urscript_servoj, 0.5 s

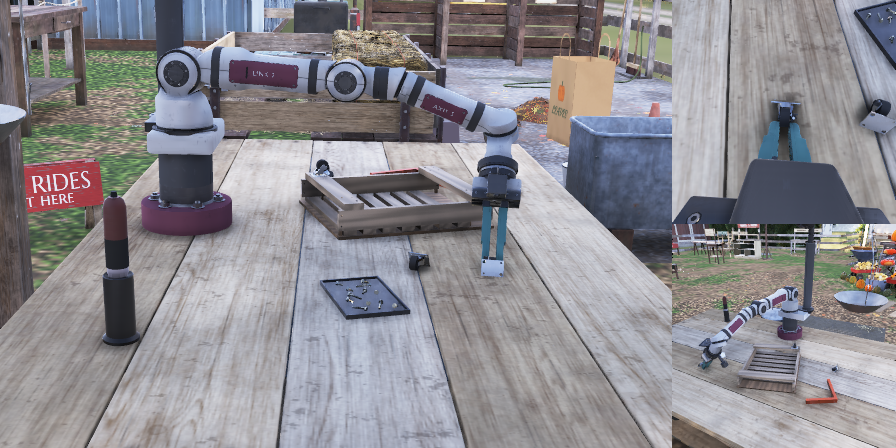R joints 8 86 26 -65 88 79, 543 -226 17, -11 -60 -80, -98 18 0, 11. Camera 271 -1607 475, 1 96 -28, 100 0 2
servoj([0.1398, 1.4937, 0.4472, -1.1414, 1.5410, 1.3722])
rq_move(220)

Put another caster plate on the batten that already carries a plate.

servoj([0.1422, 1.4670, 0.4700, -1.1532, 1.5728, 1.3047])
rq_move(235)
